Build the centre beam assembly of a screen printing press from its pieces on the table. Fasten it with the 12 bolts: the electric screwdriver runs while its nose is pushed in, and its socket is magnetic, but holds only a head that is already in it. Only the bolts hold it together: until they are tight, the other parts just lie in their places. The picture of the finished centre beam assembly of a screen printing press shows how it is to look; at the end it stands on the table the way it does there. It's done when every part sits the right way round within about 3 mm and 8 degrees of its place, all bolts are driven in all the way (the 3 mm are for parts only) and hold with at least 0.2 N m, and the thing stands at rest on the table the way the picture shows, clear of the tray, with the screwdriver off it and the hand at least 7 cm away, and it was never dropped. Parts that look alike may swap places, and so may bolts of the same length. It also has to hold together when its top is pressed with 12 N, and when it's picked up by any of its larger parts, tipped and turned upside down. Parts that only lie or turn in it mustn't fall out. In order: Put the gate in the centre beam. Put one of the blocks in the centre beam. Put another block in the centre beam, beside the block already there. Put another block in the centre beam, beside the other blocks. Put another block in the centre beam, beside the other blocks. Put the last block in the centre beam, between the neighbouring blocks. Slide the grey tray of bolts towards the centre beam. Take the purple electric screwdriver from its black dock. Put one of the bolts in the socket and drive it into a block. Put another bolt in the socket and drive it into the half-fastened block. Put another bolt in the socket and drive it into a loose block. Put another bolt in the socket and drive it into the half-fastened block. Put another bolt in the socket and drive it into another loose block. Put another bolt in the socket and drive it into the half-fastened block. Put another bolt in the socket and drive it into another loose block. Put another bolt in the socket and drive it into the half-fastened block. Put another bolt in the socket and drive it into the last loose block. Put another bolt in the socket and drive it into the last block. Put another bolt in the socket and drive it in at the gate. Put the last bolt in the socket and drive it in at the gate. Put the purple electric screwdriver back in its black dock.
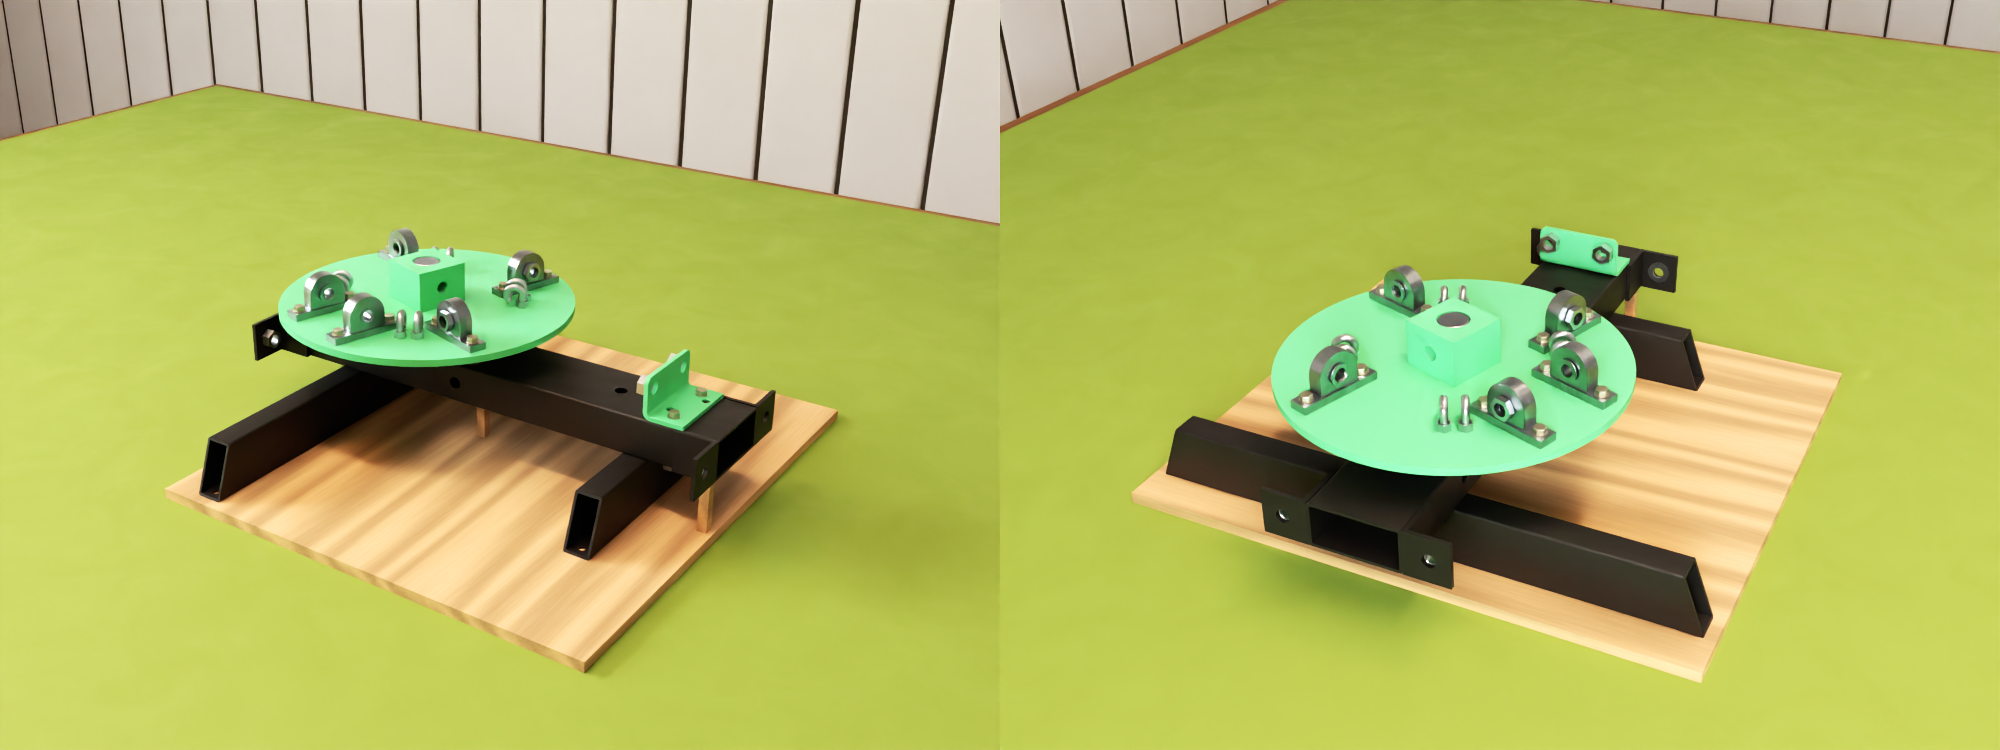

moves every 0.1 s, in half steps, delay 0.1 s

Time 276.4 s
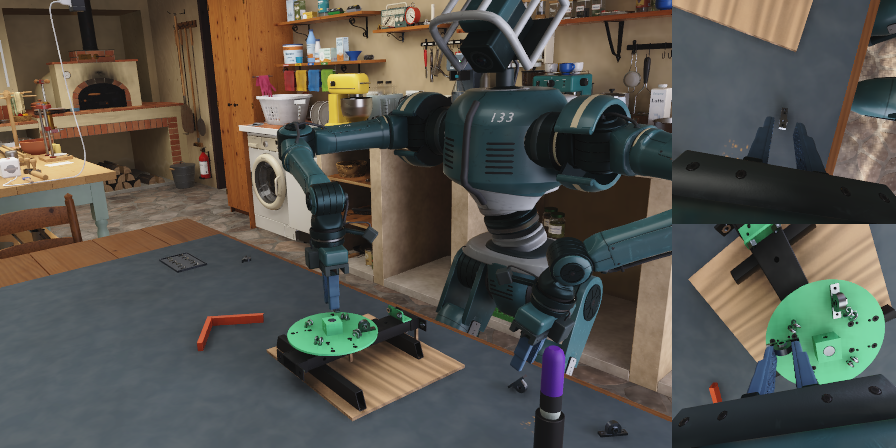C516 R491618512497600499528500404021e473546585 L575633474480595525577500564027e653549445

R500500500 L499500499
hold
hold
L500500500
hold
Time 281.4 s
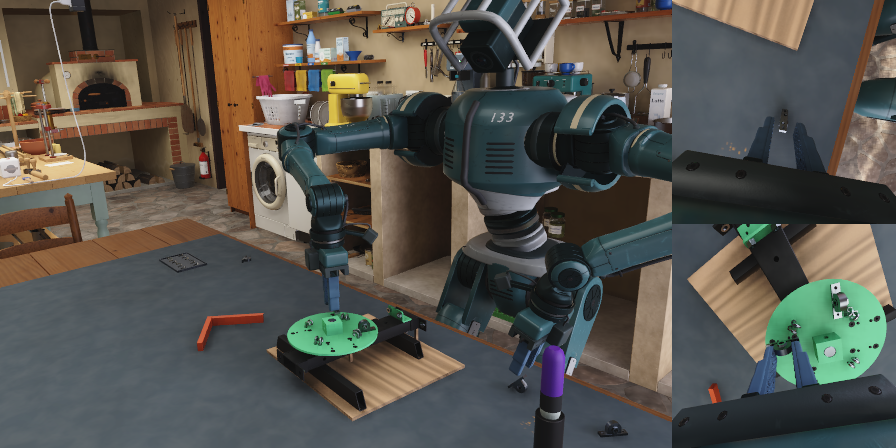C516 R491619512498600499528500404021e473547585 L574636475480595525577499564027e651550445

R500516500 L495522506
R500510500 L496520507
R501510501 L496514504
R500510500
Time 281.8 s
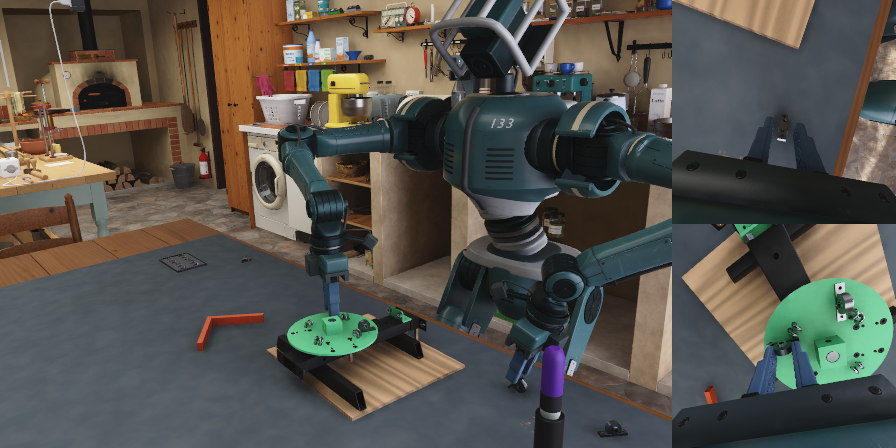C516 R491622512497600499528500404021e474548584 L573641476480595525577499564027e648552443

R500508500 L500502500
hold
hold
L500500500500500500473
hold
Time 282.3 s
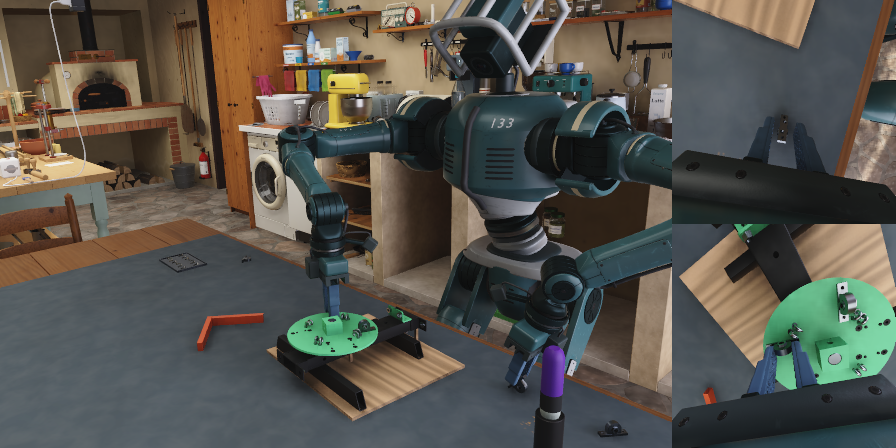C516 R491623512497600499528500404021e474548584 L573641476480595525577499564027e647552443

hold
hold
hold
hold
